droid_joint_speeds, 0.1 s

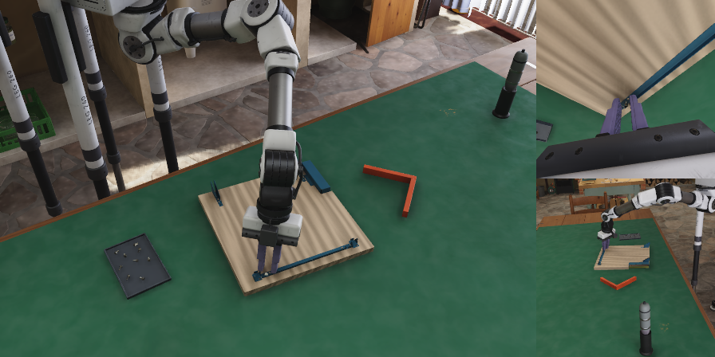R joints -7 112 120 84 56 50 -167, 761 -330 33, 4 -26 -97, 96 27 -3, 16. Torso joints 547. Base. Camera 1080 -940 896, -34 66 -67, 89 46 0

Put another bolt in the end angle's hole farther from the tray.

[0.00, 0.00, 0.00, 0.00, 0.00, 0.00, 0.00, 0.82, 0.000, 0.000, 0.000, 0.00]
